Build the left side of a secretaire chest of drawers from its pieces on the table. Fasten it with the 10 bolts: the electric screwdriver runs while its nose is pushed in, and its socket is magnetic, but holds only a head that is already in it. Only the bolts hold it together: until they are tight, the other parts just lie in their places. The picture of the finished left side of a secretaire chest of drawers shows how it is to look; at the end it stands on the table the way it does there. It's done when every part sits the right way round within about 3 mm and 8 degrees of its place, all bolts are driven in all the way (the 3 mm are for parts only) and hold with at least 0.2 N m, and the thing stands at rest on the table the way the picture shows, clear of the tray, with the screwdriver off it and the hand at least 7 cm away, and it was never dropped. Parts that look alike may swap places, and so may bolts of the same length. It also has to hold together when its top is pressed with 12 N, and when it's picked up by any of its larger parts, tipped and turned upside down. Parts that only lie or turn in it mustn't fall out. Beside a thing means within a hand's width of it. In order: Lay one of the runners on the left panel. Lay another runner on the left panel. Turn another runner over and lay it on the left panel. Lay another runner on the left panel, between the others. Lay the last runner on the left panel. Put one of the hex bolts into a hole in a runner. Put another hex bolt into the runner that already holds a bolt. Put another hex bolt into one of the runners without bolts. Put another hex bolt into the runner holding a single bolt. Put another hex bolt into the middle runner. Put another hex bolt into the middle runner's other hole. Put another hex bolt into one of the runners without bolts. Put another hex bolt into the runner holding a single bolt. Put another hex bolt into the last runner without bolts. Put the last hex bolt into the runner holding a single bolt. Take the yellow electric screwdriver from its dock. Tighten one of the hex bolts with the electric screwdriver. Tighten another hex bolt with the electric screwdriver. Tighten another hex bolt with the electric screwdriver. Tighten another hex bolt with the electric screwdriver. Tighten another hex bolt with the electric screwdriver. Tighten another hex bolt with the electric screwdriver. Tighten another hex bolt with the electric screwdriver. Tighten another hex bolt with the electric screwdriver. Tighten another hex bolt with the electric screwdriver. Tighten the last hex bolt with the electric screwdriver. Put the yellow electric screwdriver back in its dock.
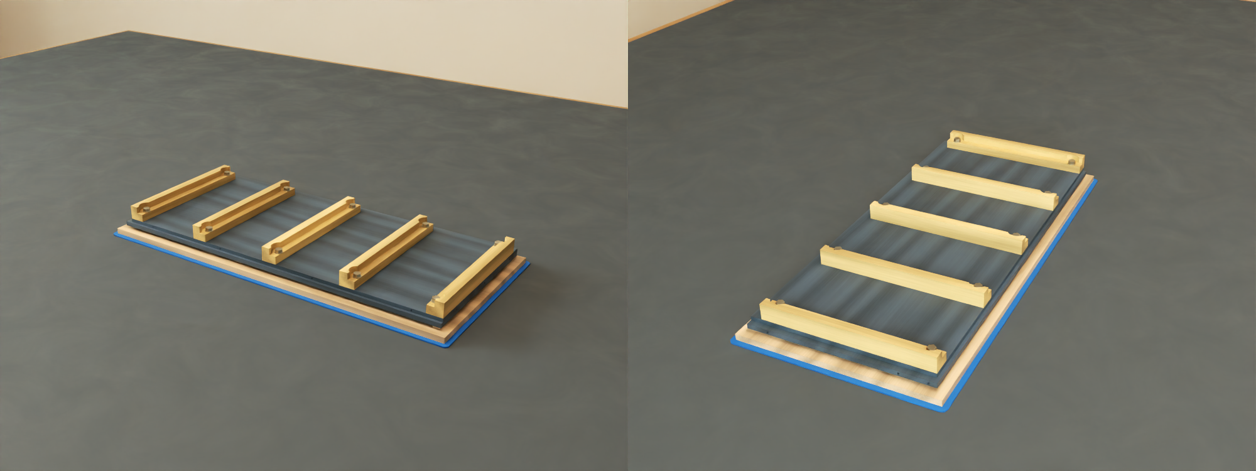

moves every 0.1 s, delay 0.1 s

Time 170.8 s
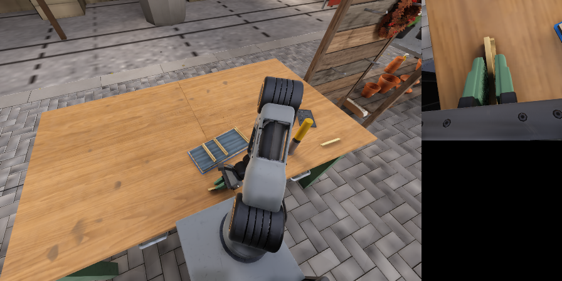C553 R507690328427564477471500596012e544573340

R500500500500499500497
R500500500500500500497
R500500500500500500497
R500500500500500500497
